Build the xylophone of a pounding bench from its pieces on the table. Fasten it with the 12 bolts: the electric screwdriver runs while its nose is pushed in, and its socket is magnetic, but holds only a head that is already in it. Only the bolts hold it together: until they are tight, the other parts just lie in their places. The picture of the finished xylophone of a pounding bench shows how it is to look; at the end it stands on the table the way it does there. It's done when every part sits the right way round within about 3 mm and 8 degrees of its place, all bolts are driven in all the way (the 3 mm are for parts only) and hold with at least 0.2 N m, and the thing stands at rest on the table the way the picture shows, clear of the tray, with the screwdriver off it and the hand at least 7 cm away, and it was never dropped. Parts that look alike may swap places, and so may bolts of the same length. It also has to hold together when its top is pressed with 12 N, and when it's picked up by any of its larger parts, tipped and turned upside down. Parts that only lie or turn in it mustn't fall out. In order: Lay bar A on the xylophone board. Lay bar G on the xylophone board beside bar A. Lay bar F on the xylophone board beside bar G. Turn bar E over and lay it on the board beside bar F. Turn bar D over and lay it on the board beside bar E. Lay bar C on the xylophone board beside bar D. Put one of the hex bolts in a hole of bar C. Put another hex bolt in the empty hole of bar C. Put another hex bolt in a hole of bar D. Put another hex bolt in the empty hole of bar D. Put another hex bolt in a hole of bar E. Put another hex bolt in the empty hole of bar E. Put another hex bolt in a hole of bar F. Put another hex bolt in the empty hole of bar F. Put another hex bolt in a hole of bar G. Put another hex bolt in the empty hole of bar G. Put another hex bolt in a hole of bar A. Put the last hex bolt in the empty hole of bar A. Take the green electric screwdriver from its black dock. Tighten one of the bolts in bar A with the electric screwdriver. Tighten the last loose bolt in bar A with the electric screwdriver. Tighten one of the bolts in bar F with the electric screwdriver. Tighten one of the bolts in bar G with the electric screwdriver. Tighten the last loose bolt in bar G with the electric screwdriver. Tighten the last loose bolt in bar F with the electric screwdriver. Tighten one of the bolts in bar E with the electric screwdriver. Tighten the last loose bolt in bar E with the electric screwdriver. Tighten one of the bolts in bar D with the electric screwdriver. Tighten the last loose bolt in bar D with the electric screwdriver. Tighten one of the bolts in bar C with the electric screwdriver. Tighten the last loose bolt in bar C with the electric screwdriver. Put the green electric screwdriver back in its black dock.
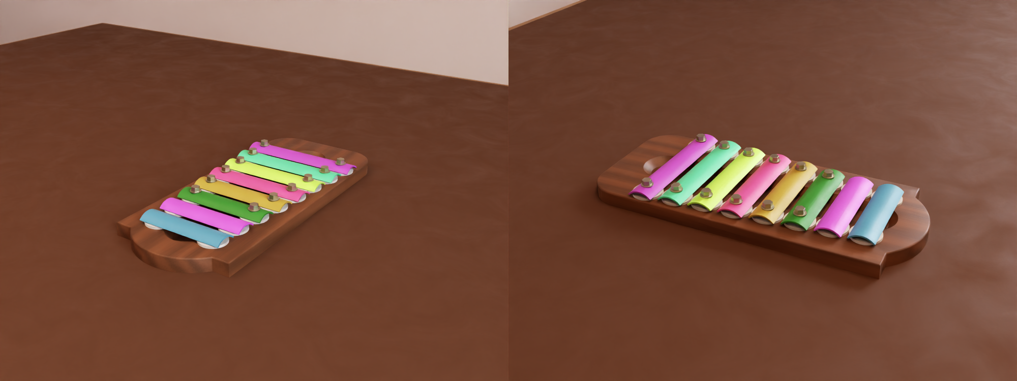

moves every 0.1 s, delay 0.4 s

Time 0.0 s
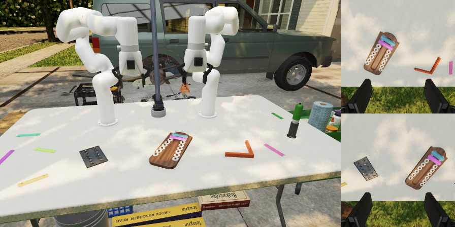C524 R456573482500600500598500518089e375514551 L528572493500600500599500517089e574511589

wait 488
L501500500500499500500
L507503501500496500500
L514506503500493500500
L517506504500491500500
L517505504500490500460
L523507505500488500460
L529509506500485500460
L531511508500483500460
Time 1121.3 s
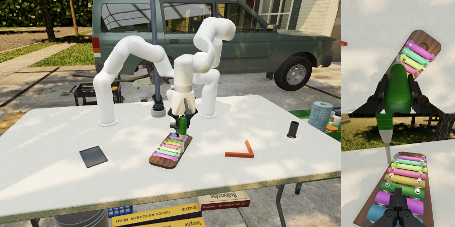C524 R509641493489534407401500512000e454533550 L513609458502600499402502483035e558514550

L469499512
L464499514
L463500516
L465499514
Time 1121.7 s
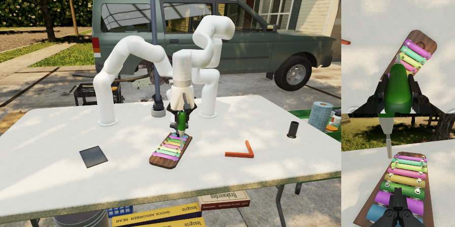C524 R509641493489534407401500512000e454533550 L510604460502600499402502483035e558514552

L466498514
L472499512
L477501510
L487506505
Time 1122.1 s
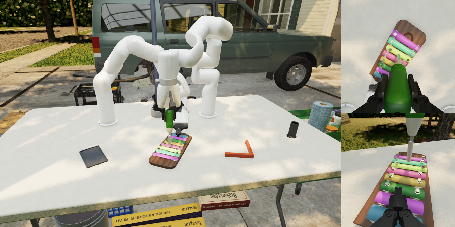C524 R509641493489534407401500512000e454533550 L496604466502600499402502483035e555514551

L494510502
L499511500
L501509500
L500505500
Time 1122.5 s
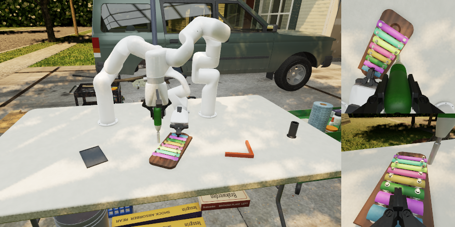C524 R509641493489534407401500512000e454533550 L483604471503600499402502483035e552516549

L500501500
hold
hold
hold
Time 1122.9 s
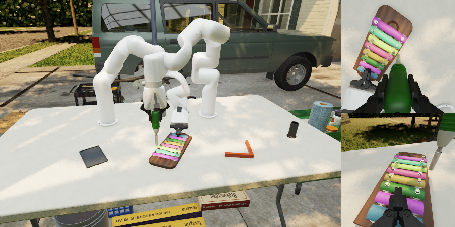C524 R509641493489534407401500512000e454533550 L482609472502600499402502483035e551517547

L500499500
hold
hold
hold
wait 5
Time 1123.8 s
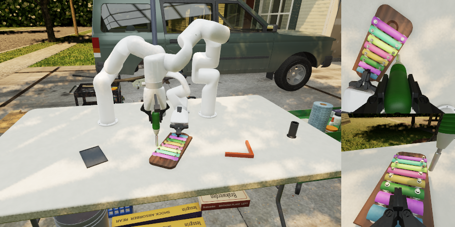C524 R509641493489534407401500512000e454533550 L482610472502600499402502483035e551517547

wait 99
L501499499
hold
L502500498
hold
L502500499500500501500
L502500499
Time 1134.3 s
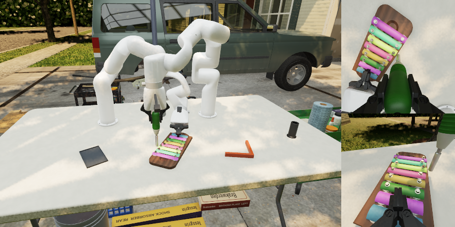C524 R509641493489534407401500512000e454533550 L482610472502600499402502483035e551517547

L502500499
hold
L501499500
hold
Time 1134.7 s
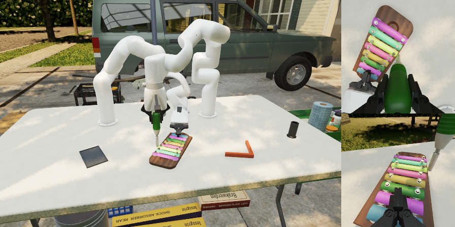C524 R509641493489534407401500512000e454533550 L482610471502600499402501483035e552517547

hold
hold
hold
hold
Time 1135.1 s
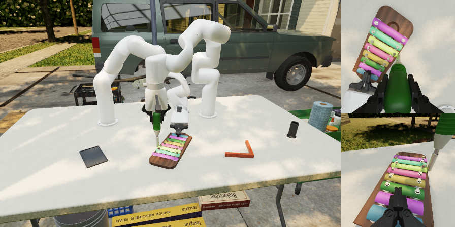C524 R509641493489534407401500512000e454533550 L483610471501600499401501483035e552516547

hold
hold
hold
hold
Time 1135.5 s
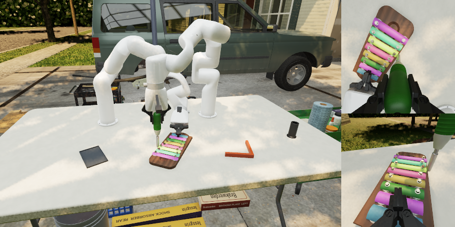C524 R509641493489534407401500512000e454533550 L483610471501600499402501483035e552516547

hold
hold
hold
hold
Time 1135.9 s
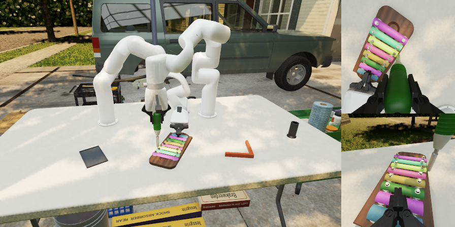C524 R509641493489534407401500512000e454533550 L483610471501600499402501483035e552516547

hold
hold
hold
hold
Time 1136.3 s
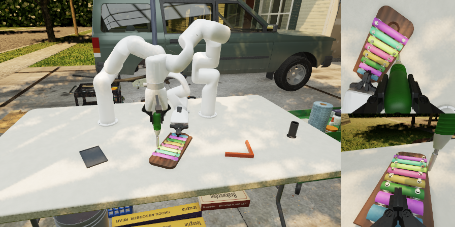C524 R509641493489534407401500512000e454533550 L483610471501600499401501483035e552516547

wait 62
L500500499
hold
hold
hold
hold
hold
hold
hold
hold
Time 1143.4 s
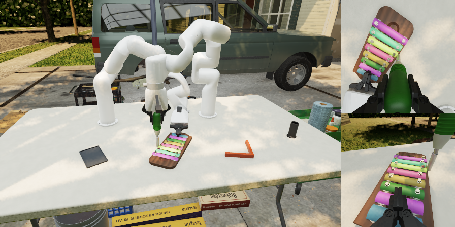C524 R509641493489534407401500512000e454533550 L483610471501600499401501483035e552517547

hold
hold
hold
hold
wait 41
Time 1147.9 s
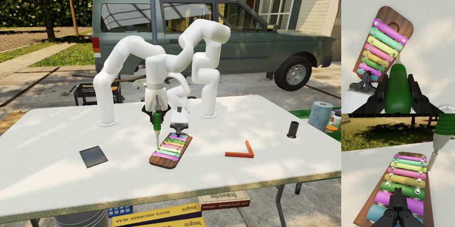C524 R509641493489534407401500512000e454533550 L483610471501600499401501483035e552517547

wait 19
L500499500
L501498500
hold
L500498499
hold
hold
hold
hold
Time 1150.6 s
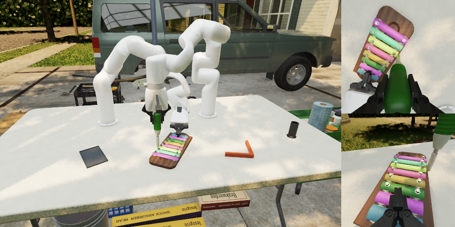C524 R509641493489534407401500512000e454533550 L483610471501600499402501483035e552516547

hold
hold
hold
hold
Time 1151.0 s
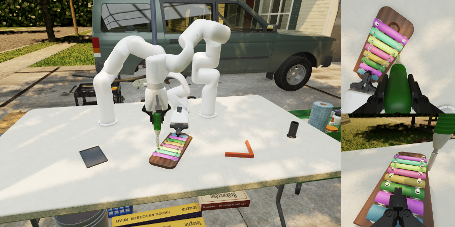C524 R509641493489534407401500512000e454533550 L483610471501600499402501483035e552517547

hold
hold
hold
hold
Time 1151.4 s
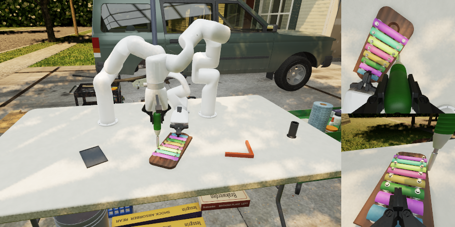C524 R509641493489534407401500512000e454533550 L483610471501600499401501483035e552517547

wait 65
L501498500
hold
hold
hold
hold
hold
hold
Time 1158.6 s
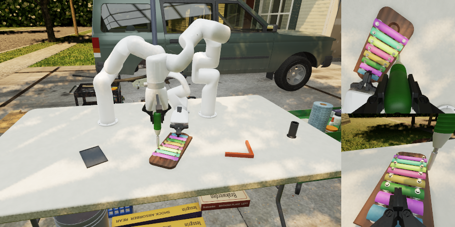C524 R509641493489534407401500512000e454533550 L483610471501600499402501483035e552516547

hold
hold
hold
hold
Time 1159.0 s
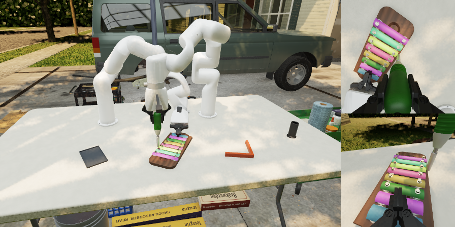C524 R509641493489534407401500512000e454533550 L483610471501600499402501483035e552516547

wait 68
L499496500
L498493500
L498488500
L501487500
L507490496
L512495494
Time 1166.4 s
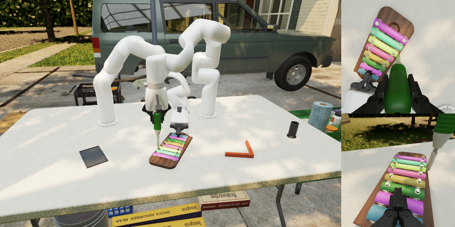C524 R509641493489534407401500512000e454533550 L483610471501600499402501483035e552516547

L513498495
L509498498
L505498499
hold
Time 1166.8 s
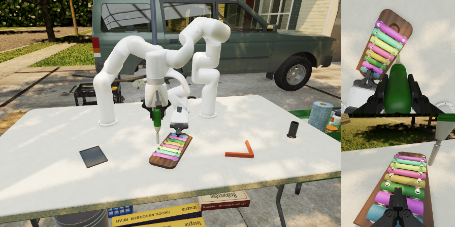C524 R509641493489534407401500512000e454533550 L484605470501600498401501483035e552516548

hold
hold
hold
hold
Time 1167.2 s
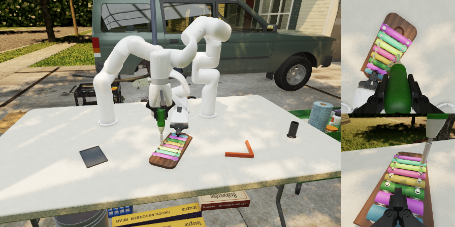C524 R509641493489534407401500512000e454533550 L488605469501600499402501483035e553515550

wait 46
L500502500
L500504500
L500505500
L499503500
L499503500
hold
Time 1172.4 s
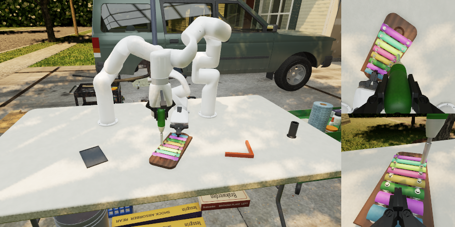C524 R509641493489534407401500512000e454533550 L488605469501600499401501483035e553515550

L501503501
L501504502
hold
L501504501
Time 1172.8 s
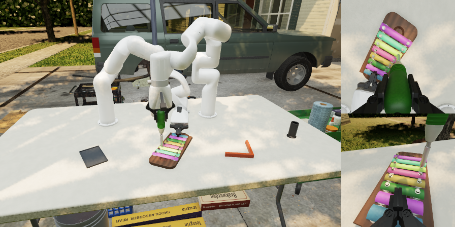C524 R509641493489534407401500512000e454533550 L488607468501600499401501483035e553515549

L501505501
hold
L501505501
hold
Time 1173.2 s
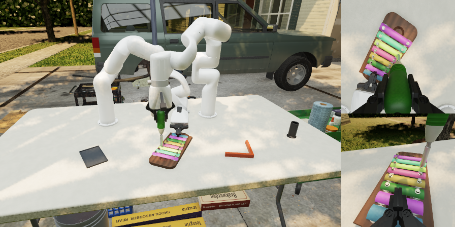C524 R509641493489534407401500512000e454533550 L488607469501600498401501483035e553515549

hold
hold
hold
hold
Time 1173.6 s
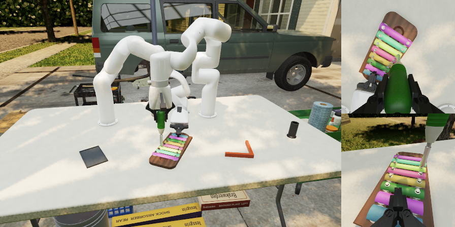C524 R509641493489534407401500512000e454533550 L488607469501600499401501483035e553515549

hold
L500501501
L500504501
L500505502
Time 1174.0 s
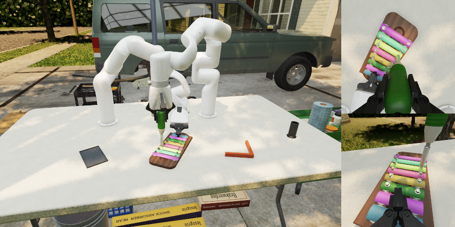C524 R509641493489534407401500512000e454533550 L488607468501600498402501483035e553515549

L501506502
L501506502
hold
L501506502
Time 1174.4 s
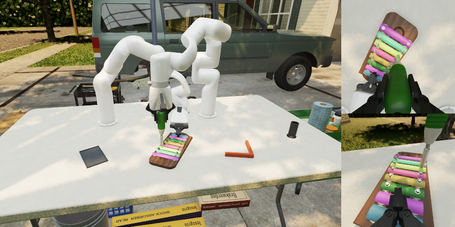C524 R509641493489534407401500512000e454533550 L488608469501600498402501483035e553515549

hold
L501506502
hold
hold
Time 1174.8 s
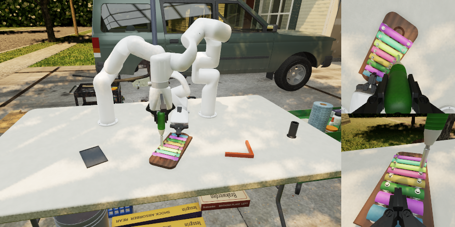C524 R509641493489534407401500512000e454533550 L488609469501600498402501483035e553515549

hold
hold
hold
L501505502
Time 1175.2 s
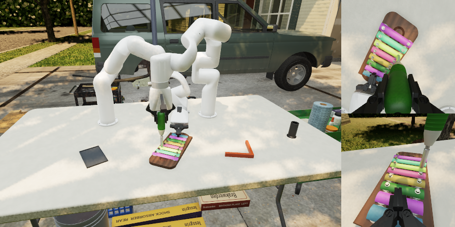C524 R509641493489534407401500512000e454533550 L488609469501600498402501483035e553515549

L501506502
hold
L501506502
L501507502
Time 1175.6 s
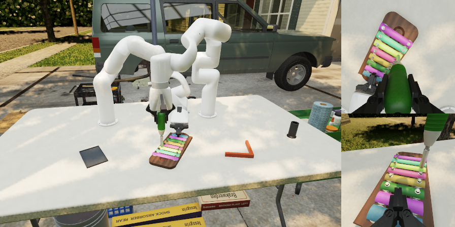C524 R509641493489534407401500512000e454533550 L488609469501600498402501483035e553515549

hold
hold
L501506502
hold
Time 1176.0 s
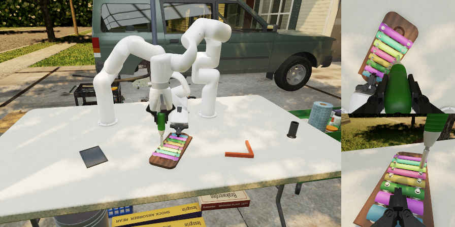C524 R509641493489534407401500512000e454533550 L488609469501600498402501483035e553516549

L501507502
hold
hold
hold
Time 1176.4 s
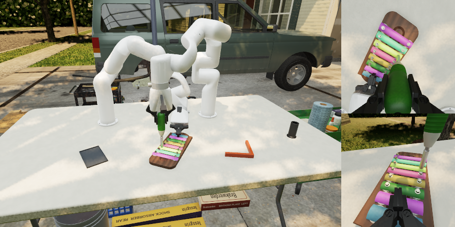C524 R509641493489534407401500512000e454533550 L488610469501600498402501483035e553516548

hold
hold
L501507502
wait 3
Le493500502
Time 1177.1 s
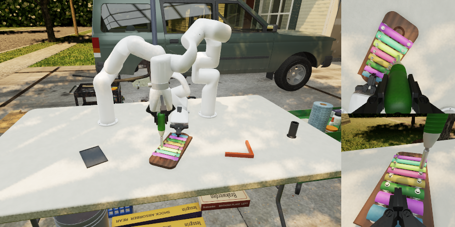C524 R509641493489534407401500512000e454533550 L488610469501600498402501483035e553516548

L501504503
L500500503
L501495503
L501490502
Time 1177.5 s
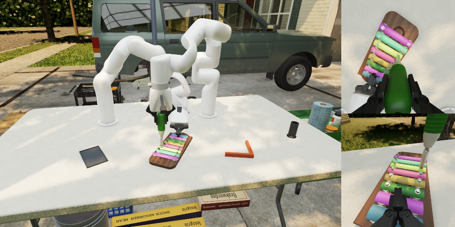C524 R509641493489534407401500512000e454533550 L488610469501600498402501483035e553516548

L505486499
L511485494
L520491490
L525496488
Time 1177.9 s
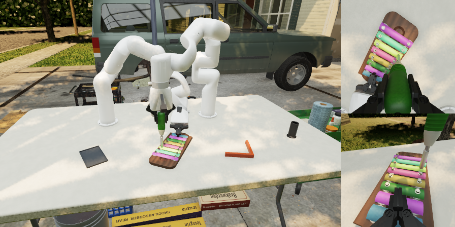C524 R509641493489534407401500512000e454533550 L488609469501600498402501483035e552515550

L528498487
L529499487
L525499489
L518500493
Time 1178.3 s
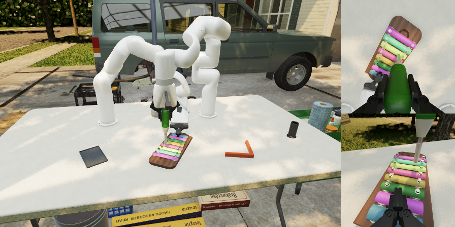C524 R509641493489534407401500512000e454533550 L494604466501600499401501483035e553514552

L511500496
L505499498
hold
hold
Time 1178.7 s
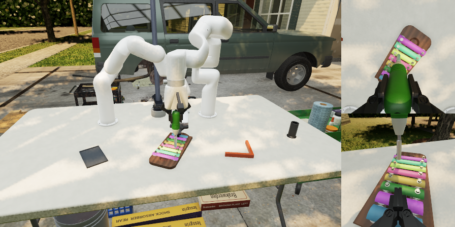C524 R509641493489534407401500512000e454533550 L506604461501600499401501483035e555514552

hold
hold
hold
hold
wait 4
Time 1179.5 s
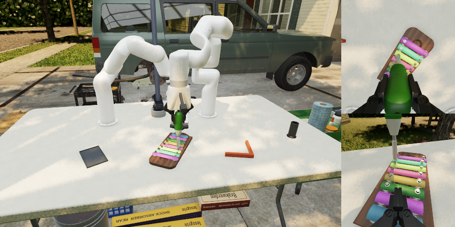C524 R509641493489534407401500512000e454533550 L508605461501600499402501483035e556514553

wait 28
L500500500
L500503500501500500500
L501505500
L501504500
L500502500
L500502501
L500502501
L501503501
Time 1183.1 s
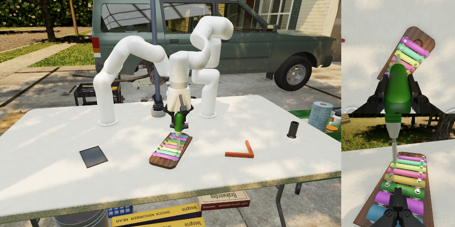C524 R509641493489534407401500512000e454533550 L508606461501600500402501483035e556514552

L501505501
L501506501
L501506501
hold
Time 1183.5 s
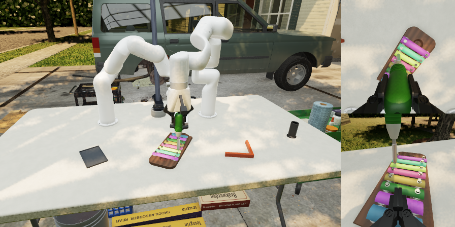C524 R509641493489534407401500512000e454533550 L508607461501600500402501483035e556514552

hold
hold
hold
hold
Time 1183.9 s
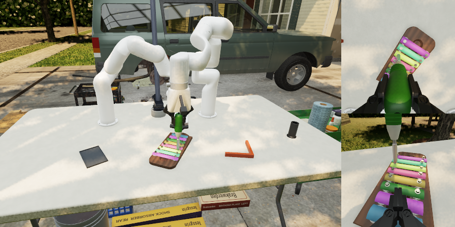C524 R509641493489534407401500512000e454533550 L508607461501600500401501483035e556514552

hold
hold
L501503501
L501504501
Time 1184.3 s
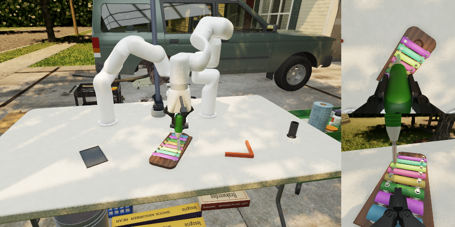C524 R509641493489534407401500512000e454533550 L508608461501600499401501483035e556514552

L501505501
L501506501
hold
L501506502
hold
L501506502
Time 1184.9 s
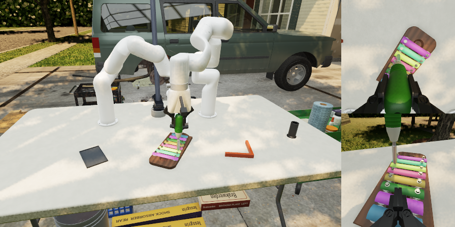C524 R509641493489534407401500512000e454533550 L508608461501600499401501483035e556514551

hold
L501506501
L501507501
hold
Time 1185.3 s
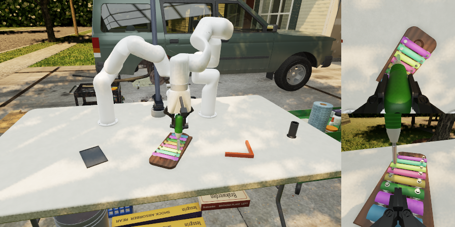C524 R509641493489534407401500512000e454533550 L508609461501600499402501483035e556514552

hold
L501506502
hold
L501506502
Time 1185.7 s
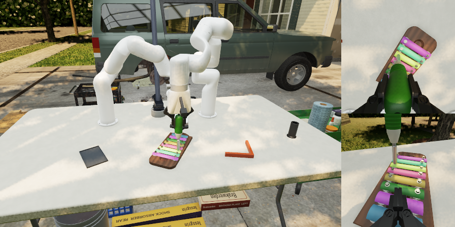C524 R509641493489534407401500512000e454533550 L508609461501600499402501483035e556514551

L501507501
hold
hold
L501506502
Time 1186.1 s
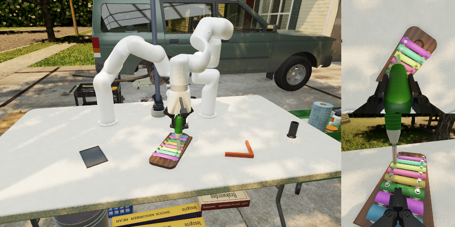C524 R509641493489534407401500512000e454533550 L508609461501600499402501483035e556514551

hold
L501506502
hold
L501507501
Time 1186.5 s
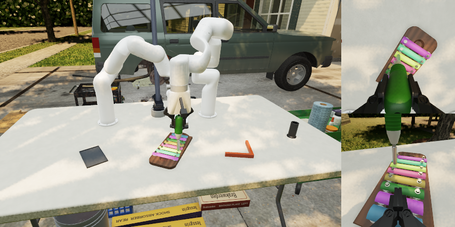C524 R509641493489534407401500512000e454533550 L508610461501600499402501483035e556514551

hold
L501506502
hold
hold
